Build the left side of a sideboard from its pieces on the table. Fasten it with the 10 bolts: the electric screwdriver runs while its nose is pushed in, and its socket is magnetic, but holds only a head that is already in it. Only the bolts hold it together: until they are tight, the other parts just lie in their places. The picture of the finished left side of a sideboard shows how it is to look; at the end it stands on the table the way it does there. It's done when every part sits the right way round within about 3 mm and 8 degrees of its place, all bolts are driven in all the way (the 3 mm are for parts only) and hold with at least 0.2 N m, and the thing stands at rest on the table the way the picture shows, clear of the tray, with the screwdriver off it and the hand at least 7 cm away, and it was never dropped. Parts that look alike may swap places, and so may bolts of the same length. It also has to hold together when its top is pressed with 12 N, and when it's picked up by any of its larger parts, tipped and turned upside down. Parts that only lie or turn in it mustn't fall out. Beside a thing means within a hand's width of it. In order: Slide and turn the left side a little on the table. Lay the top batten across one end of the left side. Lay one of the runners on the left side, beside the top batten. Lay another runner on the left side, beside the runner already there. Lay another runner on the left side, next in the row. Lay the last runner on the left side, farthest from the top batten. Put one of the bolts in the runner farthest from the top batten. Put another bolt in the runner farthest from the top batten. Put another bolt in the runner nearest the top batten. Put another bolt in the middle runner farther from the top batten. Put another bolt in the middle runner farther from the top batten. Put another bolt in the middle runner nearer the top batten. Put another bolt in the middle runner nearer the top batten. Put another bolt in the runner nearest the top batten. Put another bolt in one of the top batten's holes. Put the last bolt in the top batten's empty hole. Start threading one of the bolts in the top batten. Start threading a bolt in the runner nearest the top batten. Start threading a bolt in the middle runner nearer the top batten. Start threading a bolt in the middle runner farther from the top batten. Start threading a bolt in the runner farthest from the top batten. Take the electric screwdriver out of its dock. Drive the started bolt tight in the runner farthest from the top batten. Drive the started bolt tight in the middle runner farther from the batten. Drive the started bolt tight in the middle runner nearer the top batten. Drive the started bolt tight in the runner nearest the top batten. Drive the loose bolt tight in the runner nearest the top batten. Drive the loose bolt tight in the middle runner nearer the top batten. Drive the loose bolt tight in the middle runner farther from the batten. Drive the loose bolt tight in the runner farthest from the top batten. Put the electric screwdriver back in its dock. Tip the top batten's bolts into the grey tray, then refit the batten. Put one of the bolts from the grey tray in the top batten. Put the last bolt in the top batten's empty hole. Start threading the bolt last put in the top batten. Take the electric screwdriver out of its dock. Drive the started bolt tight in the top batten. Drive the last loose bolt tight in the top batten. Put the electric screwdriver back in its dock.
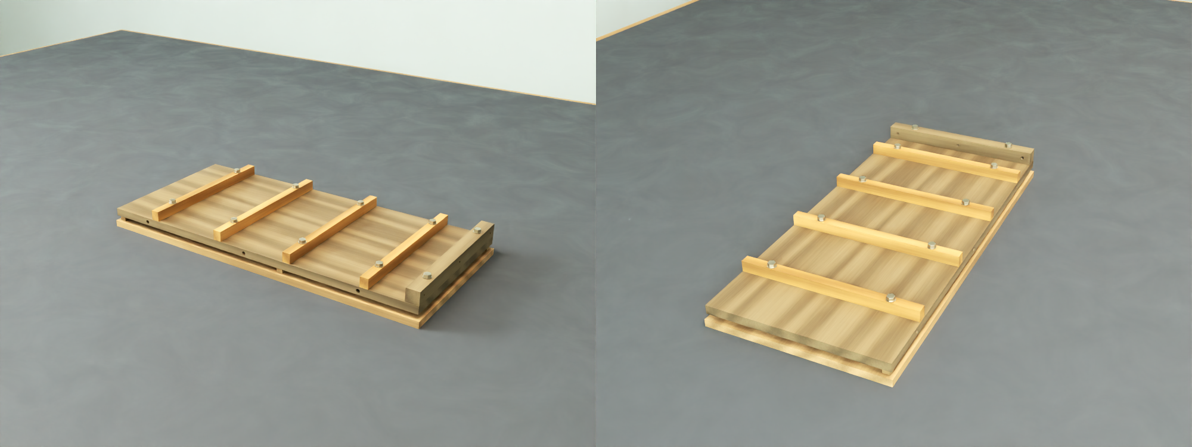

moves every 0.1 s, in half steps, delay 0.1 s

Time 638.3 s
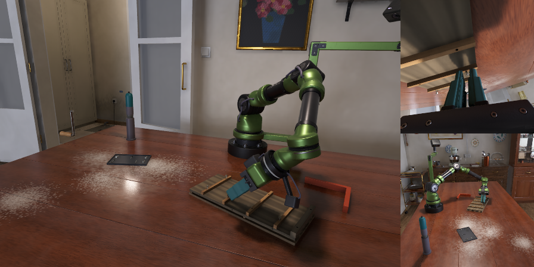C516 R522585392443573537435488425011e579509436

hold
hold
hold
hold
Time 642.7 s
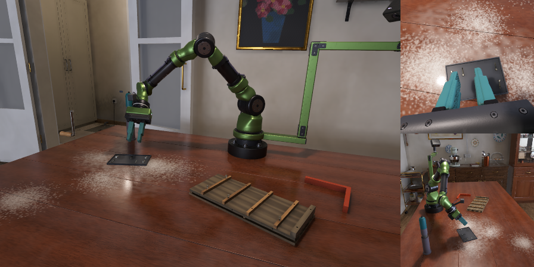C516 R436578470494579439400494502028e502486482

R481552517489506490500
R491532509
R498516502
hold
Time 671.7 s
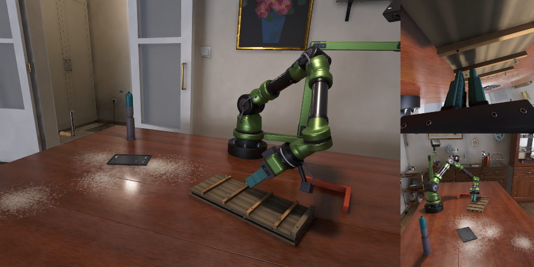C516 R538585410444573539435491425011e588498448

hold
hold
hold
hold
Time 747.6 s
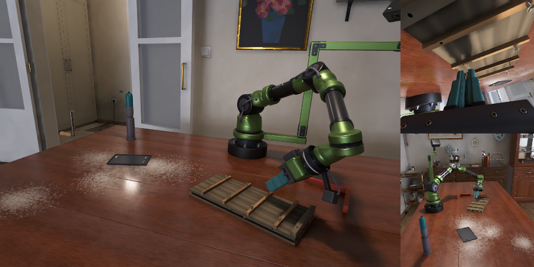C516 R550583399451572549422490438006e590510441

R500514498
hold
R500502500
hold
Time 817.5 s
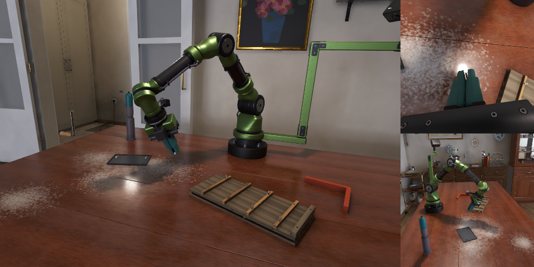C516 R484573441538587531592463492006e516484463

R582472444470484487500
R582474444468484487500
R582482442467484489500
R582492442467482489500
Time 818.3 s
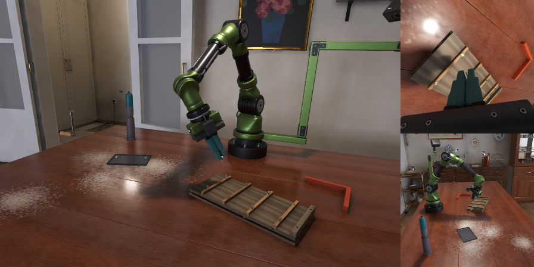C516 R521570416548588498581456538006e528475470

R584520447464484494500
R579520448464484496500
R577520448466484497500
R579522448466484499500
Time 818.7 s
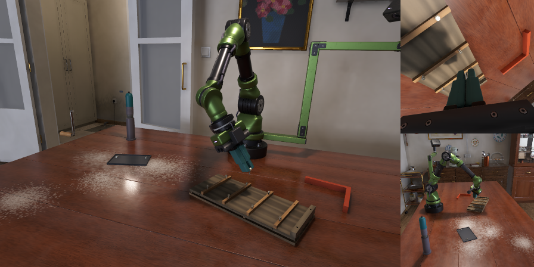C516 R537574405552584484575464556006e530475469

R580522446466486499500
R580522446466486499500
R570524453470488499500e496518473
R554524464476492500500
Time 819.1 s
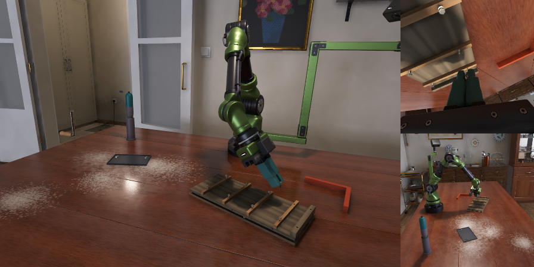C516 R557580393556576468566481572006e529478463

R534524475484494501500
R514522488
R505518497498500500500
R502512498498500500500
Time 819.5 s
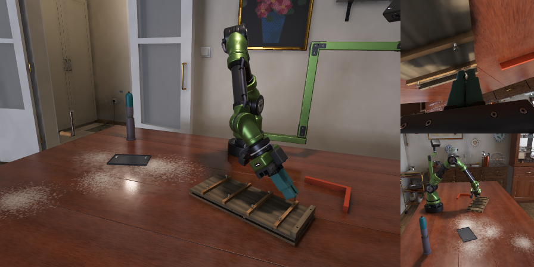C516 R562584389557574464565487575006e527482459

R500506500
hold
hold
R500500500
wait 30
R500502502
hold
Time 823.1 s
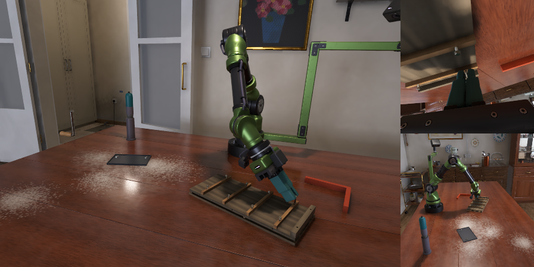C516 R562585389557574464564487575006e526482459

R502504502
R502506500
R500506500
R500506500
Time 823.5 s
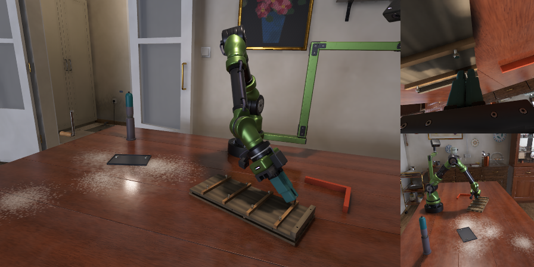C516 R562586389557574464564488576006e525483459

R498508500
R500500500500500500500
hold
hold
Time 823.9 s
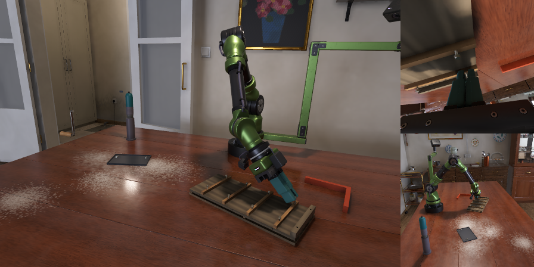C516 R562586389557573464564488576006e525483459

hold
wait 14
R500498500
R500496500
R500494500
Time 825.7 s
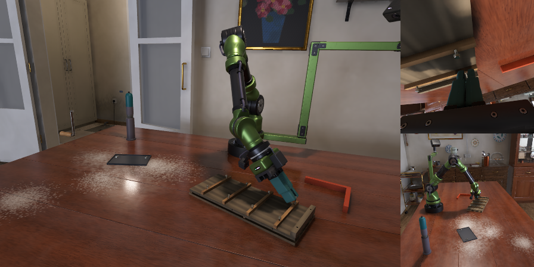C516 R562586389557574464564487576006e525483459

R500498500
R500502500
hold
hold
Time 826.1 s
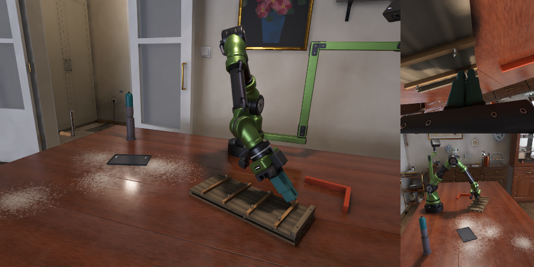C516 R562585389557574464564487576006e525482459

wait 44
R498502500
R498504500
R498504500
R500504500
R500506500
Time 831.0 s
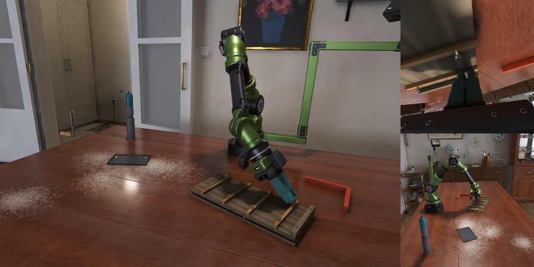C516 R562586389557574464564487576006e525483459

hold
R500502500
hold
hold
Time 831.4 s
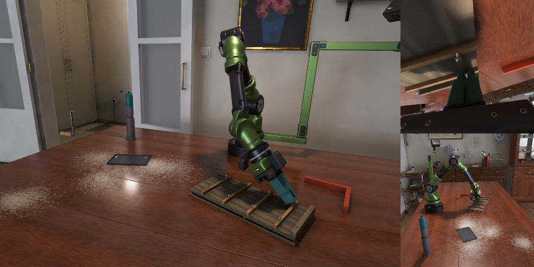C516 R562587389557574464564487576006e525483458

R502504500
R502508500500500500514
R500506500500500500505
hold
hold
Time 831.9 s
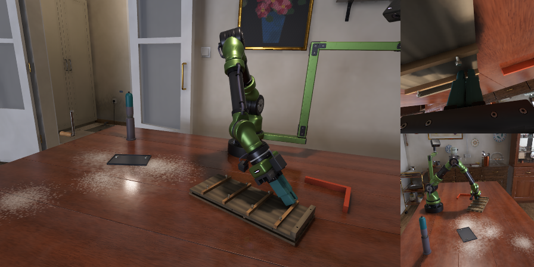C516 R562588389557574464564487576006e524484458

hold
R498498500
R498494502
R498490502
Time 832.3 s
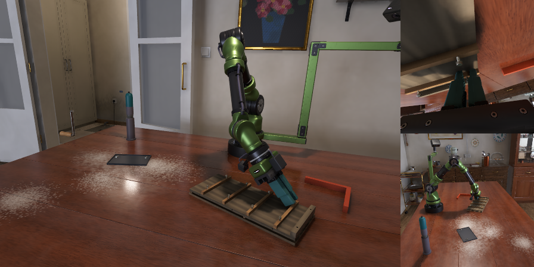C516 R562588389557574464564487576011e524484458

R498490502
R498490502
R498490502
hold
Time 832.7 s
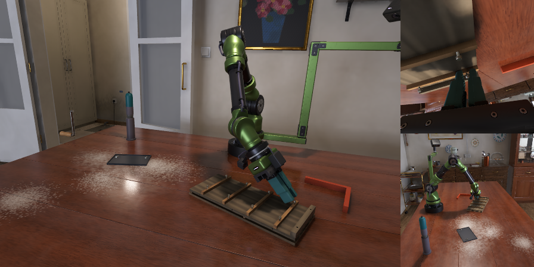C516 R561585390557574464564487576011e525482459

hold
hold
hold
Re449516516
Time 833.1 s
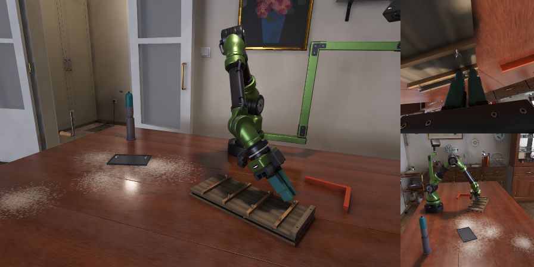C516 R561585390557574464564487576011e525482460

hold
R498498500
hold
hold
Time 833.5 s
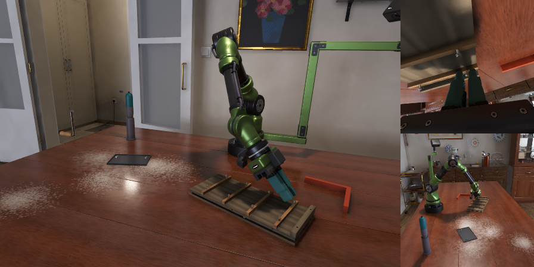C516 R561585390557574464564488576011e519484461

hold
hold
hold
hold
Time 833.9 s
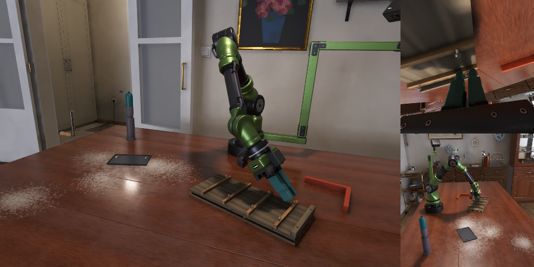C516 R561585390557574464564488576011e519484461

hold
hold
hold
hold
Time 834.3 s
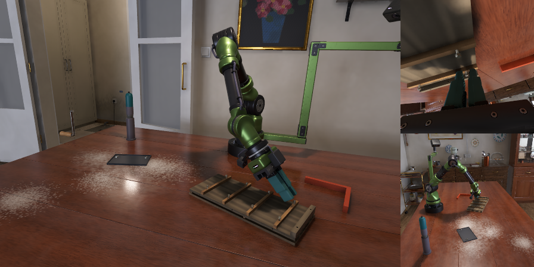C516 R561585390557574464564488576011e519484461

hold
hold
hold
hold
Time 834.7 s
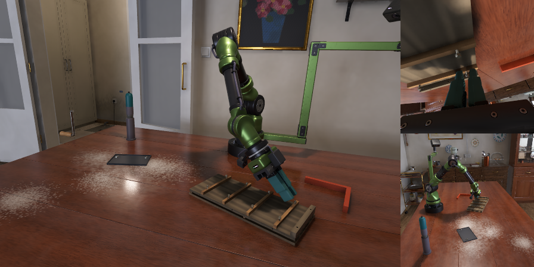C516 R561585390557574464564488576011e519484461

hold
hold
hold
hold
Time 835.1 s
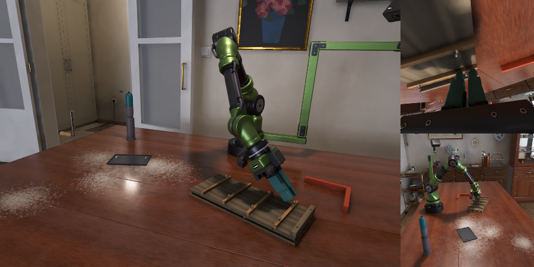C516 R561585390557574464564488576011e519484461

hold
hold
hold
hold
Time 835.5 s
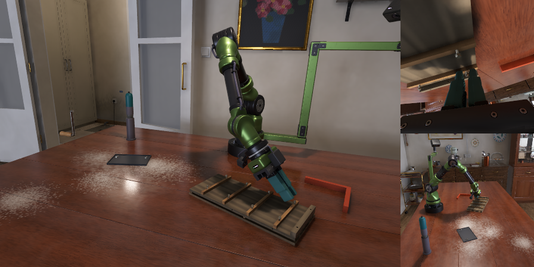C516 R561585390557574464564488576011e519484461

hold
hold
hold
hold
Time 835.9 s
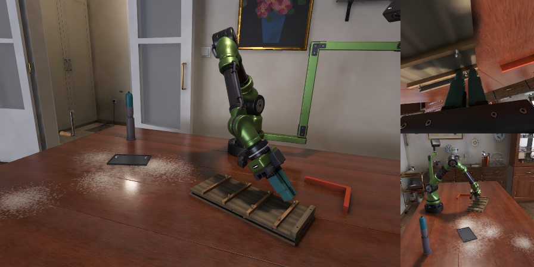C516 R561585390557574464564488576011e519484461

hold
hold
hold
hold
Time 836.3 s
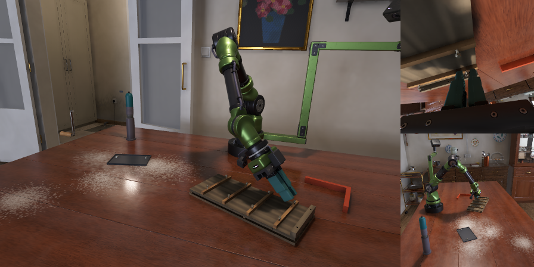C516 R561585390557574464564488576011e519484461

hold
hold
hold
hold
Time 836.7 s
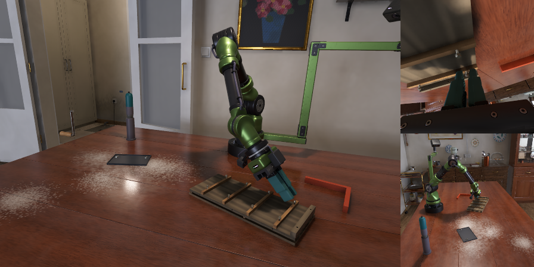C516 R561585390557574464564488576011e519484461

hold
hold
hold
hold
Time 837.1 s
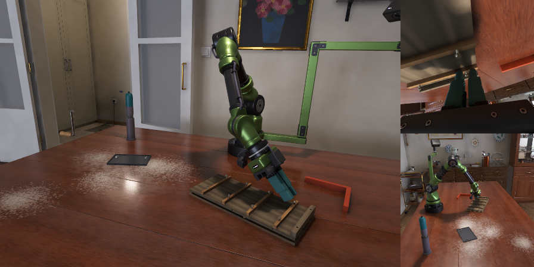C516 R561585390557574464564488576011e519484461

hold
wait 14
R498494502
R493488503502500500517
R486476510506502501500
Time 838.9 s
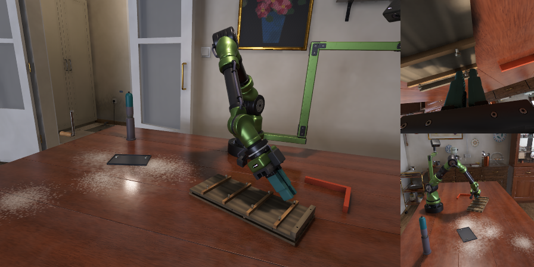C516 R560584390557574464564487576011e519484462

R477460517510502502500
R465448529518504503500
R453442537523506506500
R442444545527508506500
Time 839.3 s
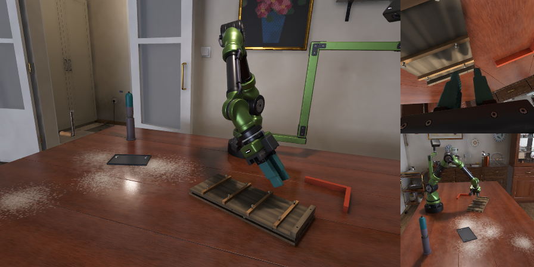C516 R553573396554579472567480571028e528475470

R433452552531508507500
R424460559531508507500
R419468564531510507500
R414476565531510509500
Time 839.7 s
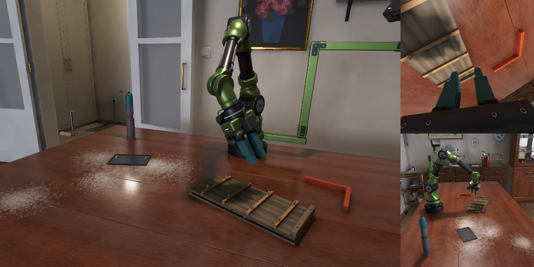C516 R536564409547587487574469560028e532471477

R413482565531510511500
R413484565531510511500
R413484563531510511500
R413486563531510511500
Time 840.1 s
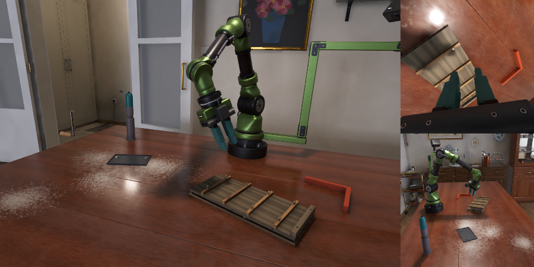C516 R517560423539592504581463546028e531470479

R414488565531510511500
R417494564530510513500
R417498560530510515500
R417506560528510515500
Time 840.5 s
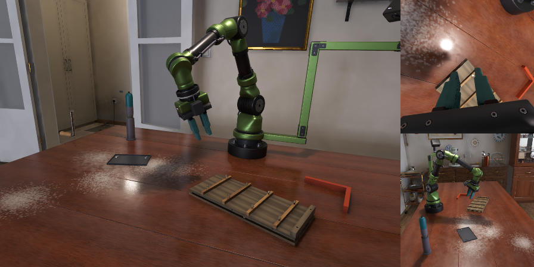C516 R499558437531592522588463530028e526472478

R417510564528510515500
R419514564528510515500
R421518562528510517500
R421518560527510519500
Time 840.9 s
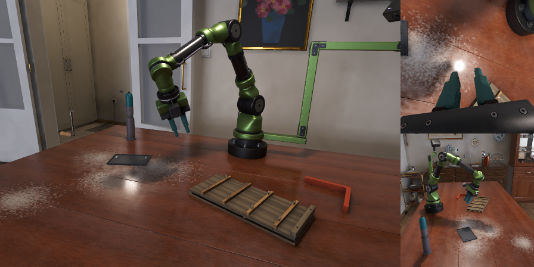C516 R481561451523589539594469515028e520476475

R417516560527508519500
R420520558525508518500
R424528557525508518500
R431540554525508520500
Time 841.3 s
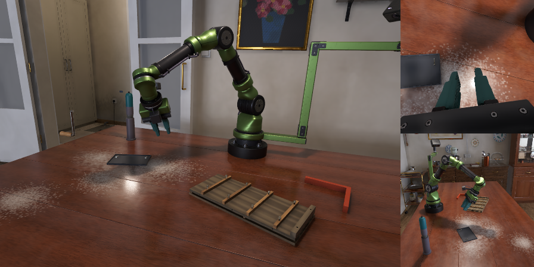C516 R463565464515582555598480503028e512483470

R438550547525508520500
R447562538523508520500
R456572531521506520500
R470566523516504515500
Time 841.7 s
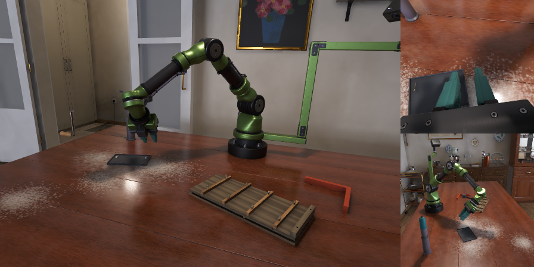C516 R451579473507573568600495495028e504494464

R479552517511502510500
R489534508505500507500
R496518501
R500508500500500500500
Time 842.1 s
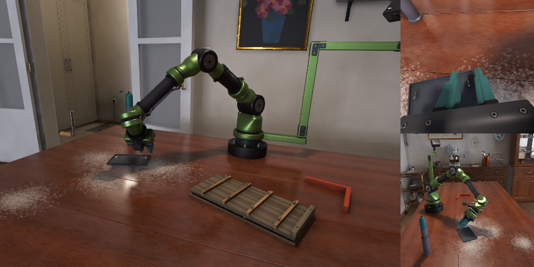C516 R448587475504570572600500494028e501500461

hold
R500500500
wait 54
R500500500500500500485
hold
R500502500
R498504500
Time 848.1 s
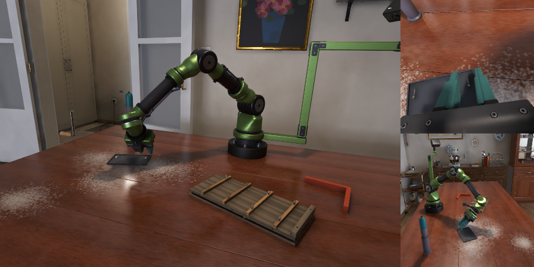C516 R448587475504570572600500494028e501500461

R498508500
R500508500
R500508500
R500508500
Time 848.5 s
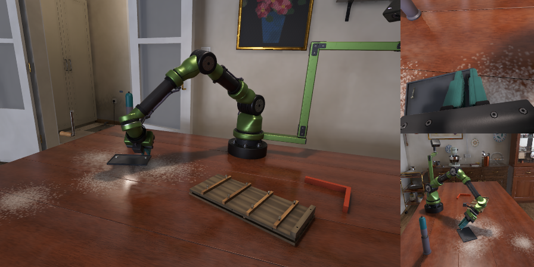C516 R448588475504570572600500494013e500501461

R500508500
R500508500
R498508500
R498506500500504500500
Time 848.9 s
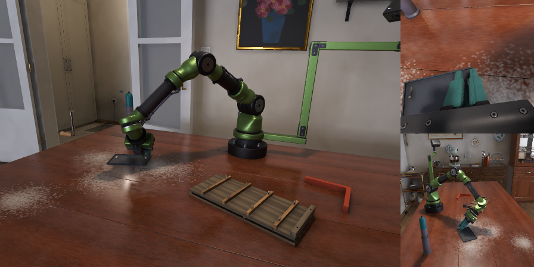C516 R448590475504570572600500494013e500502461

R498504500498510500500
R498502502498518500500
R496498501498524500500
R493498503500528500500
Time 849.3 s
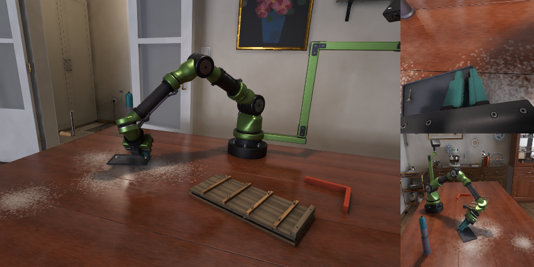C516 R447591475512570570599500484013e497505461

R491500503502528500500
R494502501502524500500
R496500499500516500500
R498494502500508500500
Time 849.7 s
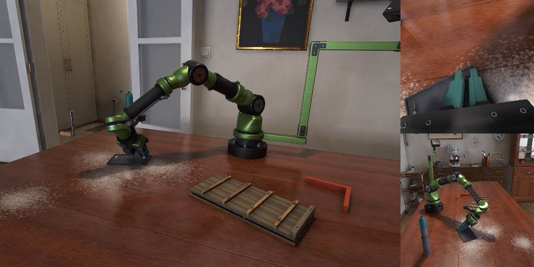C516 R446591476525570567594500465013e493511462

R499490504500504500515
R502486502
R506484501
R506488499
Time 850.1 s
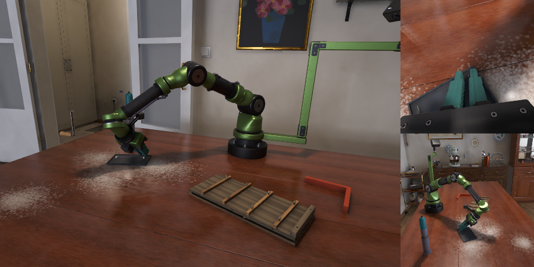C516 R446589476527570566593500462013e494509463

R502494500
R500498500
hold
hold
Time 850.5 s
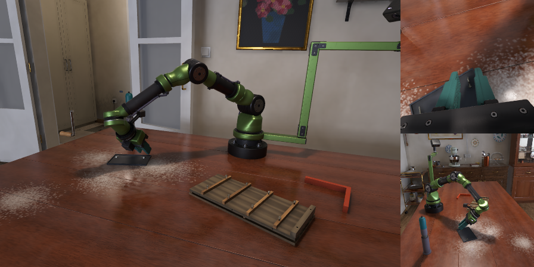C516 R446587476527570566593500462028e494509463

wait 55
R500502500500498500485
R500504498500496500500
R499508496500494500500
R498510498500492500500
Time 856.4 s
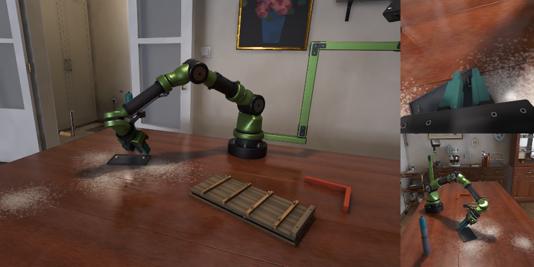C516 R446588476525570567594500465013e494509462

R500512498500492500500
R500512498
R500512500500498500500
R498510500
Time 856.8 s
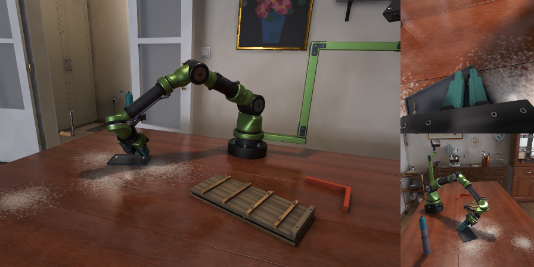C516 R446591475522570568595500469013e494509462

R498508500
R500506500
R500506500500500500487
hold
